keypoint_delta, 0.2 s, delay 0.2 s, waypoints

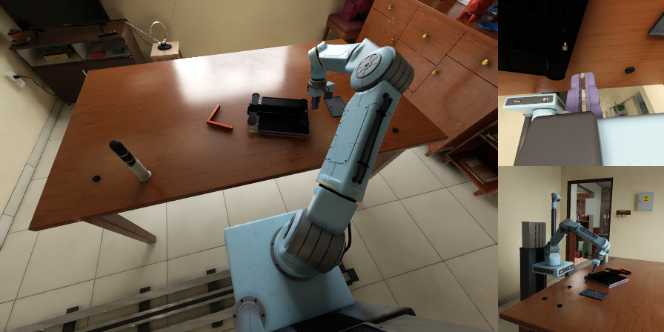R 289 551 661, 12 96 -25, 91 0 41, 6. Base. Camera 648, 0 84 54, 100 0 0

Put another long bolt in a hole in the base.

R482486471476507535469506512 B500500500
